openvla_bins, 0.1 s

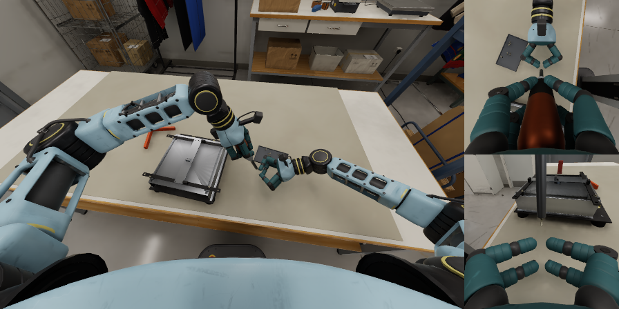R 102 80 604, -90 25 36, 1 -81 58, 10, tips 19 -14 108, 19 13 108, -19 12 108, -19 -12 108. L 39 -9 480, 43 53 73, 0 81 -59, 7, tips 21 11 129, 19 -13 130, -19 -3 129, -19 7 130. Base. Head 0 55. Camera 617, 0 -57 -82

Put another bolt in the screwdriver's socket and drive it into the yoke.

132 128 127 128 140 120 0 128 130 127 128 126 127 128 126 126 128 130 127 121 122 126 128 125 130 0 128 128 128 128 128 128 128 128 128 128 128 128 128 128 128 128 128
